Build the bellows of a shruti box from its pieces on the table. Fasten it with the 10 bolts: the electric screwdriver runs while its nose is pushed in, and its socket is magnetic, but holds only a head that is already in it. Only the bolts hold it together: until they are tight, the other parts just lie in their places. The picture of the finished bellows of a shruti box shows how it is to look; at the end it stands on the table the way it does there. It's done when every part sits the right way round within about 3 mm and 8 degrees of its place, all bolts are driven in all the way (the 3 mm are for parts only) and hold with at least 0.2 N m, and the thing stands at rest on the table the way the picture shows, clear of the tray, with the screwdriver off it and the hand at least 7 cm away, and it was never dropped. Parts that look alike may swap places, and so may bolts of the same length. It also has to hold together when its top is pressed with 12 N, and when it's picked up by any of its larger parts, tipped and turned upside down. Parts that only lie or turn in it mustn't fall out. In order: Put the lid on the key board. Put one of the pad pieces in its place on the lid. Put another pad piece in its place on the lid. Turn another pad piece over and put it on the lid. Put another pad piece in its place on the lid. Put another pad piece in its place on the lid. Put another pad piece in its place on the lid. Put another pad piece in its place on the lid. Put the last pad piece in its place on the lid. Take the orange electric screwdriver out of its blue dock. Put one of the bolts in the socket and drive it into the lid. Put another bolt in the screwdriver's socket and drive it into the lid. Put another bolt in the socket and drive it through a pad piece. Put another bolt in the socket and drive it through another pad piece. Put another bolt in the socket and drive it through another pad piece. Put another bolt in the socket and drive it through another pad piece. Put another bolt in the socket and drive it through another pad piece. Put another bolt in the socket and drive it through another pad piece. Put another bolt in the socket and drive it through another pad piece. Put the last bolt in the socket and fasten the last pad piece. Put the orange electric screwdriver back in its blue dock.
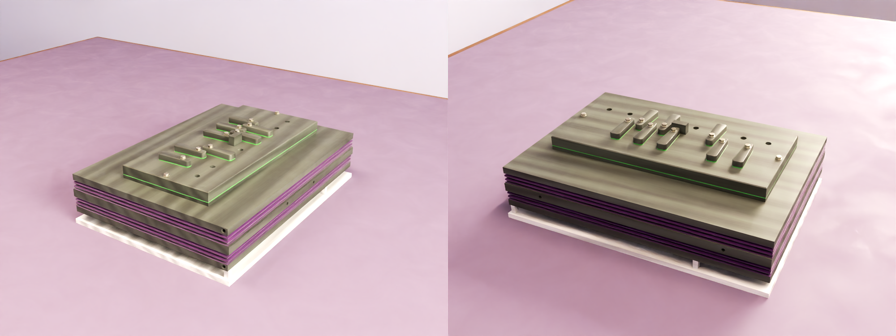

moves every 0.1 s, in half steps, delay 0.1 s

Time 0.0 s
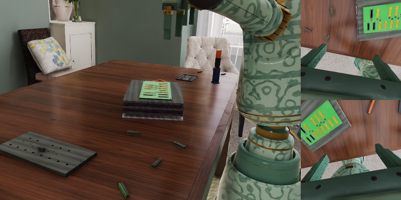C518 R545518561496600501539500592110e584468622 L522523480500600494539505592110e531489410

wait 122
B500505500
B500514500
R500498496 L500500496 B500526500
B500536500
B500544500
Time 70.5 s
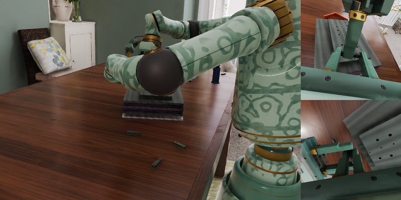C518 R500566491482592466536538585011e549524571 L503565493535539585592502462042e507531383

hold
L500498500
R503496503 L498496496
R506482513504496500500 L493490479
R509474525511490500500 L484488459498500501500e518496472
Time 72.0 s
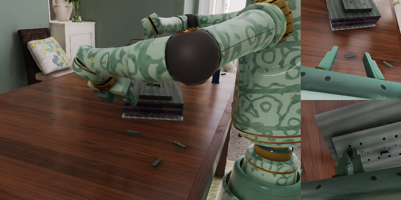C518 R506573506496600500506500600011e546517566 L485570446526569568591506458059e520519364

L467520394474502514500
L466518395474504514500
L464520391474504514500
L461522390472502515500
L466522390472502515500
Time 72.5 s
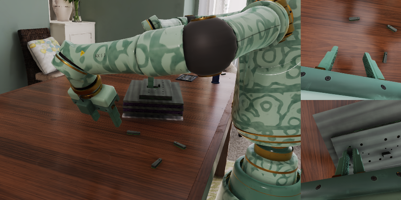C518 R506575506496600500506500600011e546518566 L476575418518585549589508454059e524515359

L468522391474504514500
L468522390474504514500
L467522388472504515500
L463520389471504513500
L458518392473502512500
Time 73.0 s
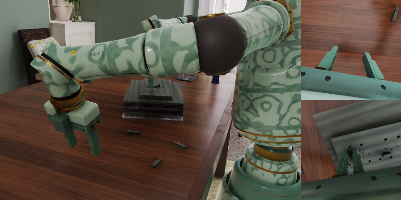C518 R506575506496600500506500600011e546518566 L466582386506597525586508449059e527514358

L457518396474502514500
L463516403475504513500
L472510423480502509500
L477506445485502507500
L484506465489502505500
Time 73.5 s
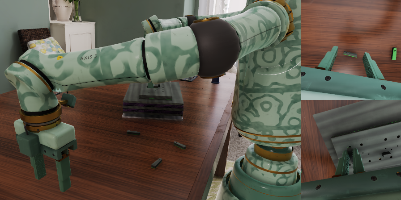C518 R506575506496600500506500600011e546518566 L457585364498600507584505447059e525515359

L491504475494502505500
L495502485495500504500
L498500490
L498500496498500501500
L499500498
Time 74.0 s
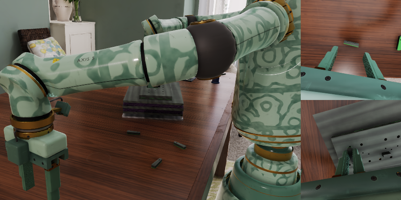C518 R506575506496600500506500600011e546518566 L455586358495600501584505446059e524516360

hold
hold
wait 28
R499502498 L503508501
R499508498 L505528506
R499512498 L504542509e494506505
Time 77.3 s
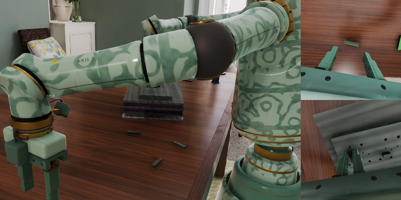C518 R506575505496600500506500600011e546518566 L455588358495600501584505446059e523517360

R500514500 L505544511
R503514501 L503536507
R503512501 L503528503
R502510499 L502518499
R502508499 L502512499
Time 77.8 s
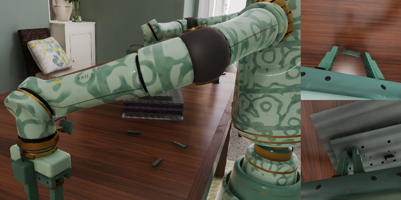C518 R506579505496600500506500600011e546520566 L455597360495600501584505446059e522519362

R502506499 L501506502
L501502502
hold
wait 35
R500500500
R500498500499500498514 L500500500500502500460
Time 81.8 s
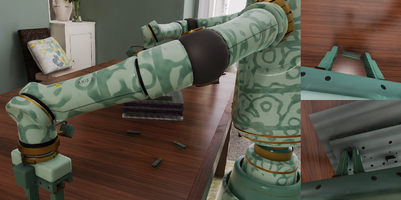C518 R506580505495600500506500600011e546521566 L455599360495600501584505446059e522520362

R500498500500500500507 L500500500500502500460
L502500499500500500460
L502500499500500500490
R501494502 L503496501500500500490
R503478501 L503478503500500500490
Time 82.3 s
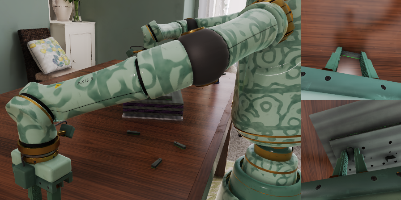C518 R506579505496600500506500600018e546521566 L456599360495600501583505445042e522519362

R504460500497494499509 L507458510501498497500
R506456499494478501500 L523450540506496493500
R509462496487460501500 L539456572511496491500
R511476491484446503500e512524517 L547466593514496487500
R512486488483440506500 L549476603515494484500
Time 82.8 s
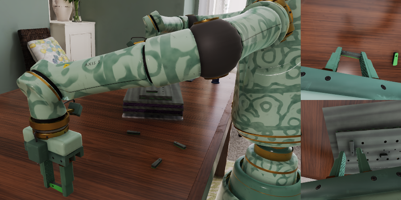C518 R508570505496600492486507599027e547517568 L461589370499600505585504447042e526515358

R511490486482438508500 L549482603516494482500
R511488486480438509500 L548480601517494484500
R514490487479438512500 L550480600517494484500
R516490486481440515500 L551480602517492484500
R515490489481440517500e519544507 L548480601514494483500
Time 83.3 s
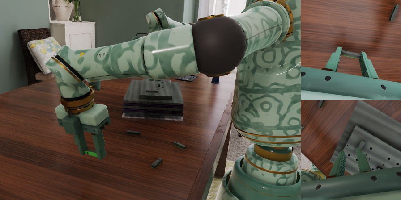C518 R511567502496596471430519569027e552529573 L475583399513597520588498453042e526514358

R512488488482440519500 L546480598514494483500
R512488488481440522500 L546480598514494483500
R514488487482442523500 L547480599516494482500e482500515
R514490487483442525500 L548480601516494482500
R512490488482444528500e520544495 L547480599515494484500
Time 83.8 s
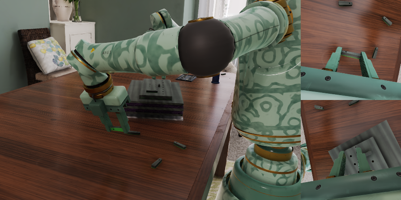C518 R513565500498590455404511526027e556537573 L486579421525592531590490457042e523515360

R512490488480444529500 L550478596514494483500
R514488487481444531500 L551474593514494483500
R514486487483446534500 L551474593514494483500
R514488487483448536500e522542486 L553476597514494483500
R513488490482450537500 L551476598514494483500
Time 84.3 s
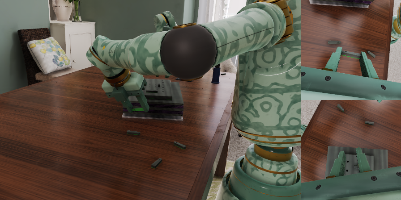C518 R516562496500580439406479472027e562550571 L500572449537582544590481460042e516519367

R513488490482452537500 L549476599514496483500e468512536
R511488491483458534500 L549476599514496483500
R510490493487464530500 L547478599512494483500
R508494494491474524500 L548480592512494483500
R507496497492482517500 L545482580510496484500
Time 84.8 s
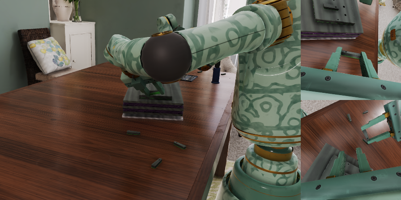C518 R517560494502571430430451448027e566557568 L512567472546572553588472461042e509522376

R505496498494488511500 L534486561508498490500
R504496498497492508500 L522490545507498492500
R503498497498496505500 L513494529
R503500497499498503500 L509498520503498497500
R502500499 L507498515503498497500
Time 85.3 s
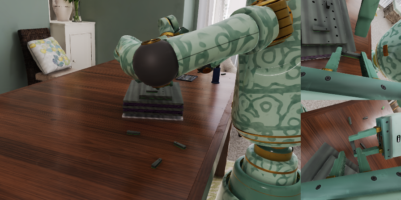C518 R518559493502569427439443445027e568559567 L519565485550564558586467461042e505527385

L504498509
L502498504
hold
hold
L500498500
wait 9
R500504496501498502500
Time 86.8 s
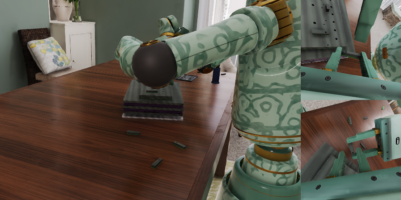C518 R518559493502569427439443445027e568559567 L519564486551563559586467461042e505528386

R502514484500494504500
R502524475498492505500e506522469
R501524473500494504500
R499520478
R500514485
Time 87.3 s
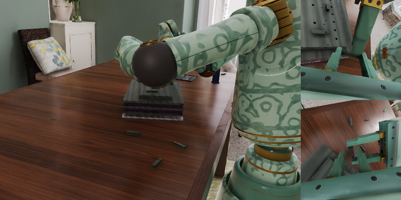C518 R518564488503569428444441442027e569563561 L519564486551563559586467461042e505528385

R501512488
R502508490
R501506493
hold
hold
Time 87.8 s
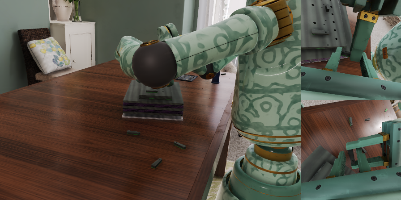C518 R518566486503569428444441442027e569564559 L519564486551563559586467461042e505528386

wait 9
R502498499500500500474
hold
hold
R500500500
hold
hold
hold
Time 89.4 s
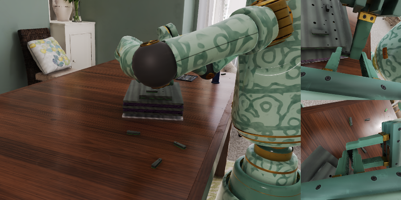C518 R518566486503569428444441442011e569565559 L519564486551563559586467461042e505528386

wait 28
L502498499500500500516
hold
hold
L500500500
R501492508501498502500 L495494494
R503480525503498503500 L483482481
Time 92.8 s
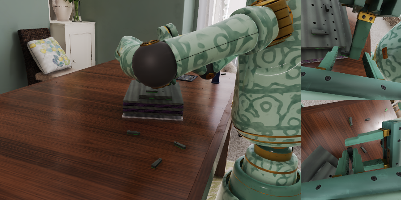C518 R518566486503569428444441442011e569565559 L519564486551563559586467461058e505528385

R502480543514492507500 L472476458495496498500
R498496554532482512500e473454537 L467482432485490496505
R495510557545474517500 L469496408474484496500
R492514561552470518500 L478510394467478495497
R494514564556468516500 L483520389464474492500
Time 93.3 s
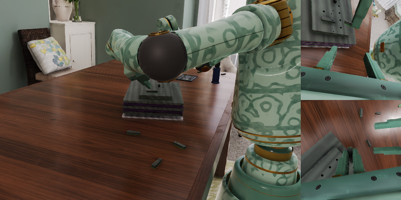C518 R517565499504585447459453422011e563552569 L512561470547569554588461474063e511520373

R494514564556466512500 L483526389464472492500
R492514561552466507500 L482526387463470495500
R492514554546470504500 L481526386463468497500
R495516542535476504500 L481526386465468496500
R497520528523484503500e492476506 L481526386465468496500
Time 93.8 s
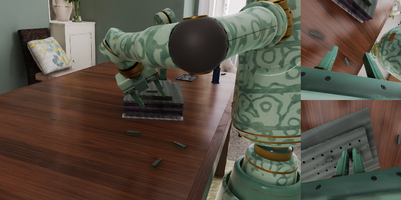C518 R515568514505599488486488402011e556539573 L507566445538582543588454508060e522514361

R502522514513490501500 L481524386466466498500
R503520507 L480524384468466501500
R504516500 L482526383468464501500
R501510502 L485526384470464502500
L483524385471462504500
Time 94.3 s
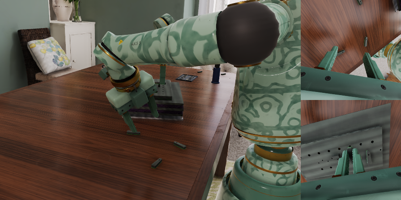C518 R514574518505600500494500400011e556538574 L501573413527592527577463551060e540507350

R500502500 L483522385471462504500e545488482
R502500499 L482522387472462506500
L481522390475462507500
L481520390475460509500
L479520391475460509500e525494493
